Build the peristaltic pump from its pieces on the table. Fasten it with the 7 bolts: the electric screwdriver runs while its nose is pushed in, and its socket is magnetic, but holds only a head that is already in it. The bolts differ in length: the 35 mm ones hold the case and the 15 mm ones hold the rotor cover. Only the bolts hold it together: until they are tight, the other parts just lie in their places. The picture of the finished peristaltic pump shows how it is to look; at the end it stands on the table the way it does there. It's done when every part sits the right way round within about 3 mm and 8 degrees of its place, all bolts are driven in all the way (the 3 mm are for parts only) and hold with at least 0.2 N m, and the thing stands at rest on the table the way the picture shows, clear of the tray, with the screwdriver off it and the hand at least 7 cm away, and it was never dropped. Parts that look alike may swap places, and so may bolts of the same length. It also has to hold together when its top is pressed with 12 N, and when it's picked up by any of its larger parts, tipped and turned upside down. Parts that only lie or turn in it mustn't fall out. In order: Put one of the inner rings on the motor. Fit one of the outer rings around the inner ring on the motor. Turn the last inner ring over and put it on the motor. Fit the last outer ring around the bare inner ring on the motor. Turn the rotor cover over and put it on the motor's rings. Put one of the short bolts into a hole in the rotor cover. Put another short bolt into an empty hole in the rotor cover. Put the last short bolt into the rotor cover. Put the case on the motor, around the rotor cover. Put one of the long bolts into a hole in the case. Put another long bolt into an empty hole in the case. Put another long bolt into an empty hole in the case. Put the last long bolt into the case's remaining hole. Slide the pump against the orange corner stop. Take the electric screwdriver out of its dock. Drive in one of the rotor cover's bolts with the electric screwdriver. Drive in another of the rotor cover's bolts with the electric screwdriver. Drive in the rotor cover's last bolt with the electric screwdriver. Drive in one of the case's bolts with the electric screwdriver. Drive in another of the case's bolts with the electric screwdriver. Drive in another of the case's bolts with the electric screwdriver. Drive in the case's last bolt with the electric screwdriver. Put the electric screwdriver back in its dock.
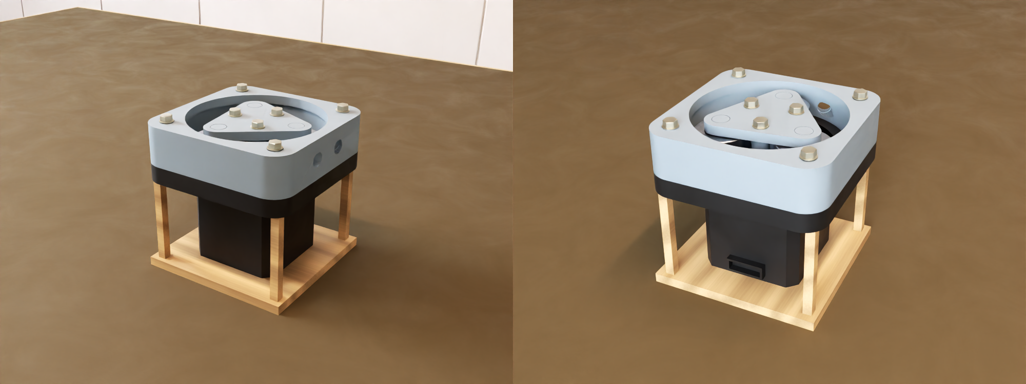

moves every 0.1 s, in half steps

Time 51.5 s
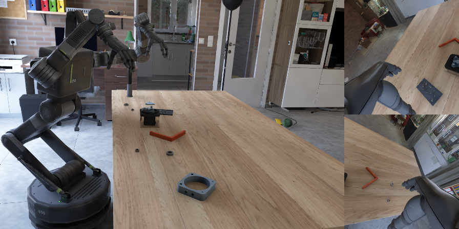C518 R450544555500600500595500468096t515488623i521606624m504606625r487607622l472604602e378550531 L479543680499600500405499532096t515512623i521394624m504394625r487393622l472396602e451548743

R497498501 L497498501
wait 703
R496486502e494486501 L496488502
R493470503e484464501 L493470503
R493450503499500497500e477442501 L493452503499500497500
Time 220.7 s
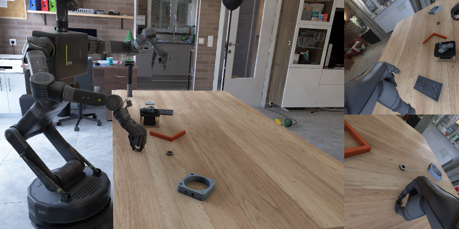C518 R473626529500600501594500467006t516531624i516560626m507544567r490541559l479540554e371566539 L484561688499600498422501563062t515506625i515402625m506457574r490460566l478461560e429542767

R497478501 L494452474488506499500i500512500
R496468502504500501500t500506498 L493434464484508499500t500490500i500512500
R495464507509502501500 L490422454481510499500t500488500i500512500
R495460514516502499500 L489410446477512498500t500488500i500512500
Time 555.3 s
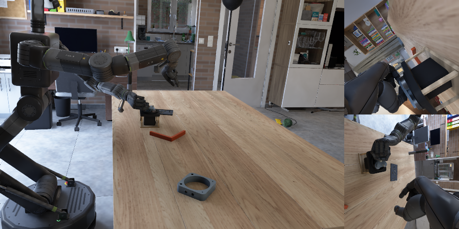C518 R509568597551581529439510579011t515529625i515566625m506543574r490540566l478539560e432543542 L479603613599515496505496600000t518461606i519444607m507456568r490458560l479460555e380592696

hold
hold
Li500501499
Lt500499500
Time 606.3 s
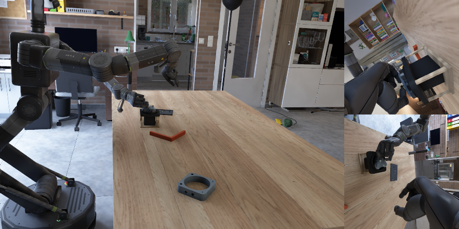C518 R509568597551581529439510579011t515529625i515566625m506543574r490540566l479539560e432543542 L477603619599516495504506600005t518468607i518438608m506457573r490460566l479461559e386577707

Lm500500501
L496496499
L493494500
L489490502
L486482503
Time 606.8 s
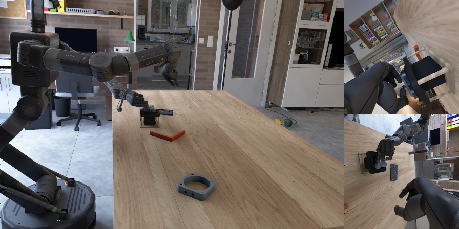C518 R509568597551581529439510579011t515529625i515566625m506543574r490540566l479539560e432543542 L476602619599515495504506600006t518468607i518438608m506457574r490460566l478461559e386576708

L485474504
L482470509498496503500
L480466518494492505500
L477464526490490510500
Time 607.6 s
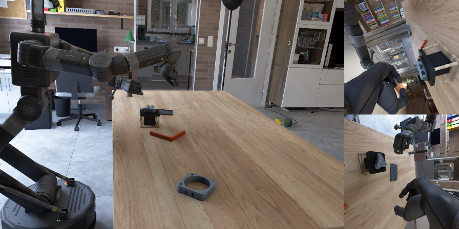C518 R509568597551581529439510579011t515529625i515566625m506543574r490540566l479539560e432543542 L468591632594533508485519597006t518468607i518438608m506457574r490460566l478461559e385562719

L473474557481476524500
L473472557481476524500
L475472558481476524500
L476472559481476524500
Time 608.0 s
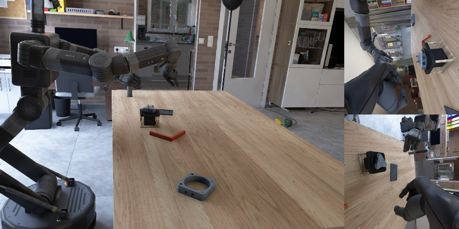C518 R509567597551581529439510579011t515529625i515566625m506543574r490540566l479539560e432543542 L462586645584550518465527590006t518468607i518438608m506457574r490460566l478461559e380555727

L476470559480476525500e474458531
L477470557480476522500
L476472559481476524500
L476472559481476524500
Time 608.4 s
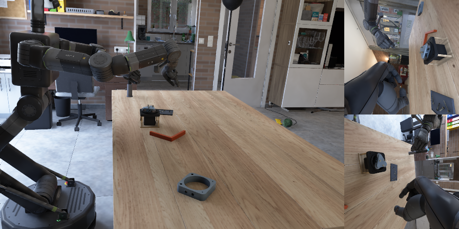C518 R509568597551581529439510579011t515529625i515566625m506543574r490540566l479539560e432543542 L457582658570567523445531578006t518468607i518438608m506457574r490460566l478461559e374548733

L476470559481478524500e465456527
L476470559481478524500
L476470559480476525500
L478472560480476525500
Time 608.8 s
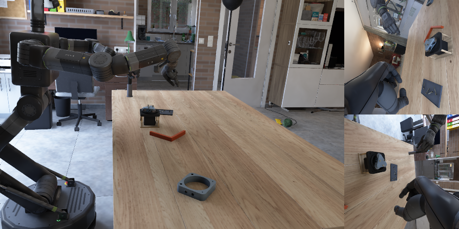C518 R509568597551581529439510579011t515529625i515566625m506543574r490540566l479539560e432543542 L452577670553581523428529563006t518468607i518438608m506457574r490460566l478461559e366540739

L478472560481476524500
L478472560481476524500
L477472562481476524500
L477474562481476524500
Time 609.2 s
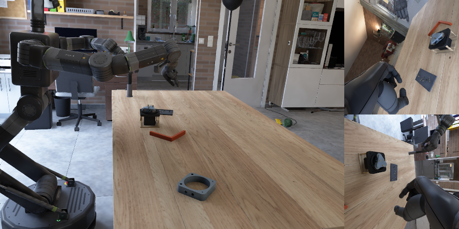C518 R509568597551581529439510579011t515529625i515566625m506543574r490540566l479539560e432543543 L447572683535592519414523546006t518468607i518438608m506457574r490460566l478461559e358534743

L477474562481476524500
L478472560480478525500
L477472562480478525500e468480507
Re501500503 L476474559481478524500
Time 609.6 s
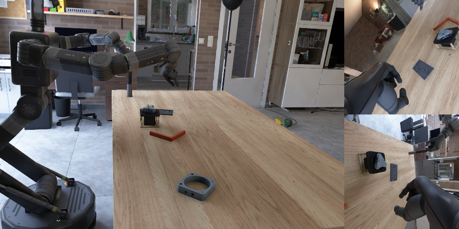C518 R509567597551581529439510579011t515529625i515566625m506543574r490540566l479539560e432542543 L442567696516598510405512529006t518468607i518438608m506457574r490460566l478461559e350531745

L478476556482478522500e478486504
Re502506501 L481482545486482520500
L485480536490484515500e490490500
Re503508499 L488492524492488512500
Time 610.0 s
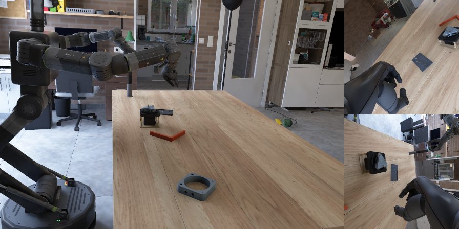C518 R509567597551581529439510579011t515529625i515566625m506543574r490540566l479539560e432542543 L438563705502600501401502515006t518468607i518438608m506457574r490460566l478461559e346530746

L494486515494492505500e497490501
hold
hold
hold
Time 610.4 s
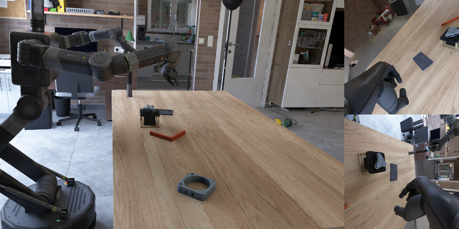C518 R509567597551581529439510579011t515529625i515566625m506543574r490540566l479539560e432542543 L438563706500600499401500513006t518468607i518438608m506457574r490460566l478461559e346529746

hold
L498498499
hold
B500499500
B502495498
B503489496
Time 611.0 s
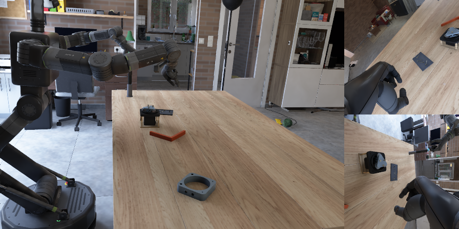C518 R509567597551581529440510579011t515529625i515566625m506543574r490540566l479539560e433543542 L438563706500600499401500513006t518468607i518438608m506457574r490460566l478461559e346529745

B505482495
B507476493
B508471491
B510466489
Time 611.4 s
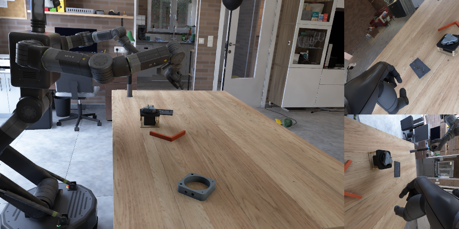C518 R515568581552581528442510581011t515529625i515566625m506543574r490540566l479539560e436542531 L447563692500600499401500516006t518468607i518438608m506457574r490460566l478461559e354529736

B511461488
B512456486
B513452485
B515448483
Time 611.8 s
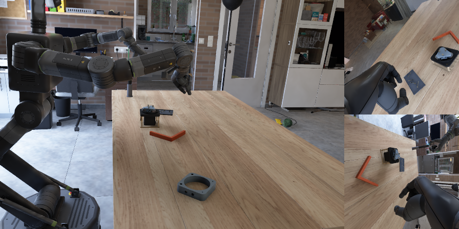C518 R522567559553581526445510583011t515529625i515566625m506543574r490540566l479539560e442542509 L458563672500600499402500520006t518468607i518438608m506457574r490460566l478461559e368529717

B516444482
B517440481
B517437481
B518434480
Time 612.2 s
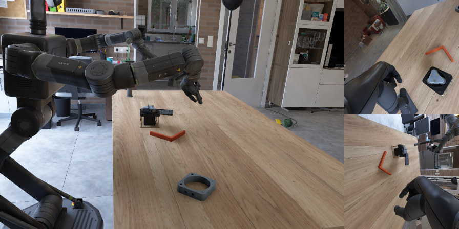C518 R532568519554581522450510586011t515529625i515566625m506543574r490540566l479539560e448543479 L475563636500600499403500526006t518468607i518438608m506457574r490460566l478461559e387529691

B518433479
B518432478
B519430478
B519430478
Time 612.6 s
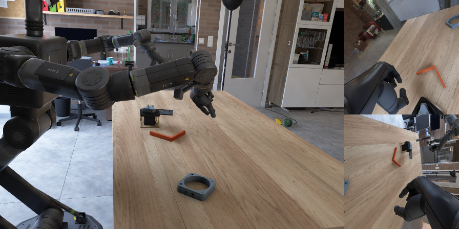C518 R540567478556581519456510589011t515529625i515566625m506543574r490540566l479539560e453543444 L491563598500600499405500532006t518468607i518438608m506457574r490460566l478461559e406529660

B519430478
B519431478
B519432478
B518433479
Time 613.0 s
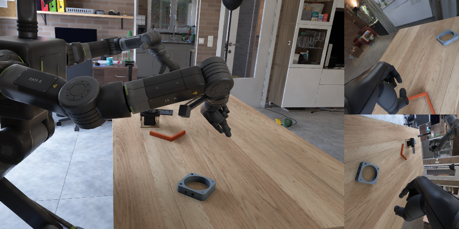C518 R545568436557581515462510592011t515529625i515566625m506543574r490540566l479539560e456543407 L504563560500600499408500539006t518468607i518438608m506457574r490460566l478461559e423529626

B518435480
B517437481
B516442482
B516444482
